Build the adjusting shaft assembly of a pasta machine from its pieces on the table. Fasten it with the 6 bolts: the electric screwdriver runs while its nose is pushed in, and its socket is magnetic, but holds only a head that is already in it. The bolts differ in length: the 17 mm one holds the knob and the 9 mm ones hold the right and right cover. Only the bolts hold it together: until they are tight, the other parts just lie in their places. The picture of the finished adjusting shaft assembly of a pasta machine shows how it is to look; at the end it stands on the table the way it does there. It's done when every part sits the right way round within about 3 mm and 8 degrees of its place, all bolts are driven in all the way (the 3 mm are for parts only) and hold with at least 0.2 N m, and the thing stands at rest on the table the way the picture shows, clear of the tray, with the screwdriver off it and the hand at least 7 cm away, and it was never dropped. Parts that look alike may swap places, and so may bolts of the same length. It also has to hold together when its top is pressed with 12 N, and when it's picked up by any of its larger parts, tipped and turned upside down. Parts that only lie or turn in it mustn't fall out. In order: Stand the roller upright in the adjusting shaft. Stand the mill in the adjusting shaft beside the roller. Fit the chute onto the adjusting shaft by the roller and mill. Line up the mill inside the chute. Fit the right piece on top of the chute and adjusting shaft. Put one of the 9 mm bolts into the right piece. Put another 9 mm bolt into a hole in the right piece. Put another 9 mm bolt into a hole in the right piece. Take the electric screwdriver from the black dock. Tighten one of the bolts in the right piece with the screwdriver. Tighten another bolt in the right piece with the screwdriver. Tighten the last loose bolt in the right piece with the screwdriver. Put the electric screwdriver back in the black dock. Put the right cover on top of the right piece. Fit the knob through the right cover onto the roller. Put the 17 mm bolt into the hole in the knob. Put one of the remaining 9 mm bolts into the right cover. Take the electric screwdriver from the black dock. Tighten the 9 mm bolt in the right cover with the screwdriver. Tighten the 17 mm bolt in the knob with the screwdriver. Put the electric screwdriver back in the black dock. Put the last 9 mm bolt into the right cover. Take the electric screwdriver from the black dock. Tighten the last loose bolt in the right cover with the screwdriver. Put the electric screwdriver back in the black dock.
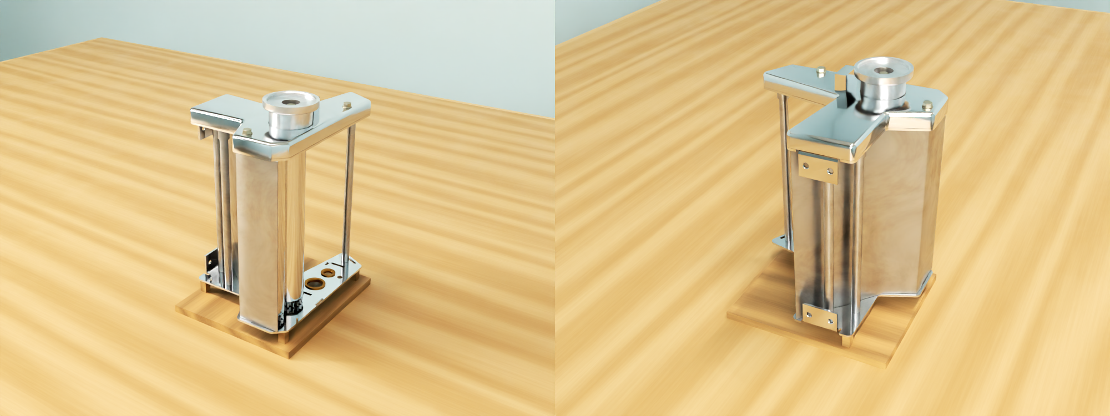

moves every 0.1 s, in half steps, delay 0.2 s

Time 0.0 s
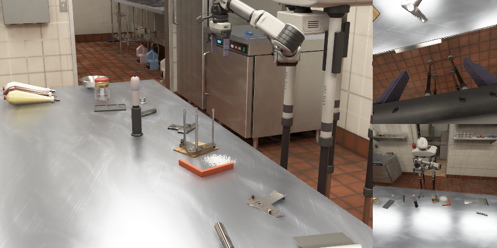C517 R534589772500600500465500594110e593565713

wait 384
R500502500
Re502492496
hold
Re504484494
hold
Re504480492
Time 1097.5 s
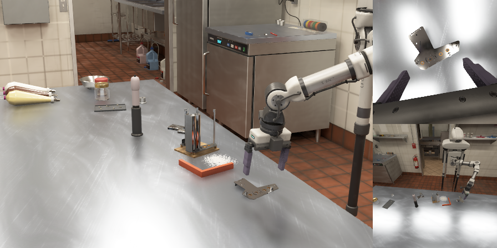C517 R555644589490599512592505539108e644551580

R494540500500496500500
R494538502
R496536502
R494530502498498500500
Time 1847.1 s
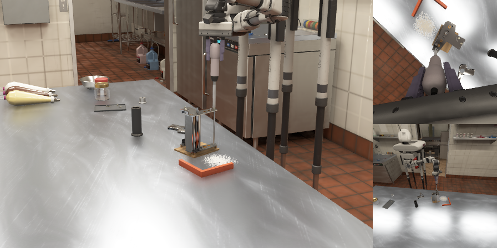C517 R524580686498600492401499516035e588541752

hold
hold
hold
hold
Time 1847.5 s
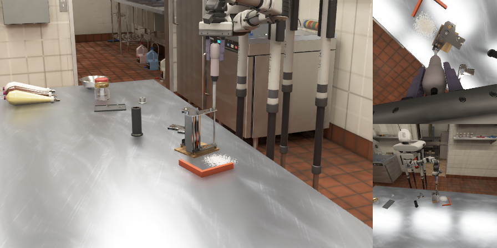C517 R524580686498600492401499516035e588541752

hold
hold
hold
hold
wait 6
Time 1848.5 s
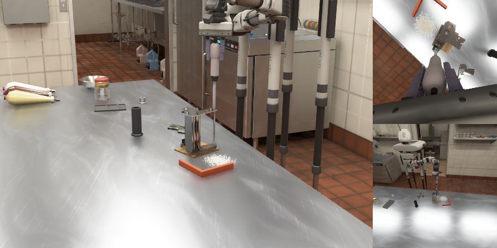C517 R524580686498600492401499516035e588541752

hold
hold
hold
hold
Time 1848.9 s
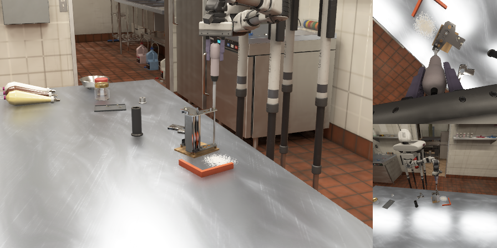C517 R524580686498600492401499516035e588541752

hold
hold
hold
hold
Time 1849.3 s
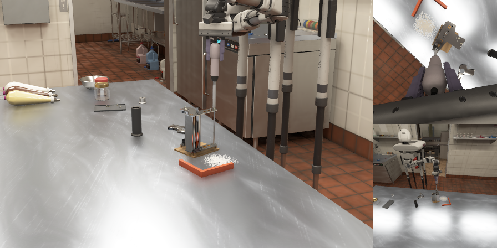C517 R524580686498600492401499516035e588541752

hold
hold
hold
hold
hold
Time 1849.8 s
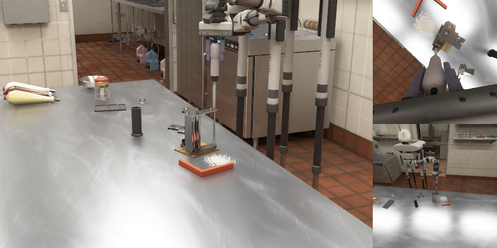C517 R524580686498600492401499516035e588541752

hold
hold
hold
hold
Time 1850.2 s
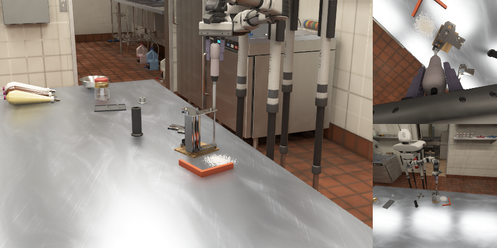C517 R524580686498600492401499516035e588541752

hold
hold
hold
hold
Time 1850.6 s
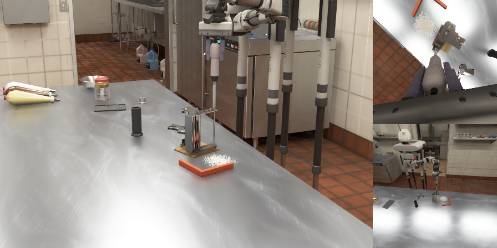C517 R524580686498600492401499516035e588541752

hold
hold
hold
hold
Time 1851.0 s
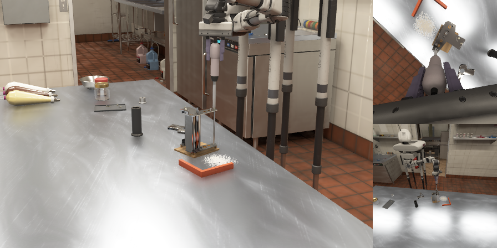C517 R524580686498600492401499516035e588541752

hold
hold
hold
hold
